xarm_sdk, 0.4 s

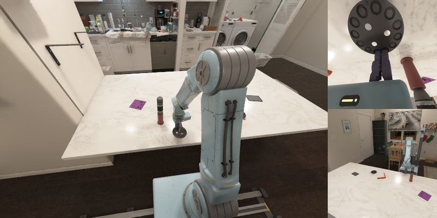R 437 42 826, 0 0 -100, -21 98 0, 2. Base. Camera 21 175 1397, 71 -8 -70, -12 -99 0
arm.set_servo_cartesian([436.7, 41.7, 825.8, 179.8, 0.0, -167.7])
arm.set_gripper_position(25)
base.move(0.0, 0.0, 0.0)

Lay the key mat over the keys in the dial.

arm.set_servo_cartesian([461.3, -50.0, 831.5, 179.9, -0.1, -173.3])
arm.set_gripper_position(0)
base.move(0.0, -0.1, 0.0)
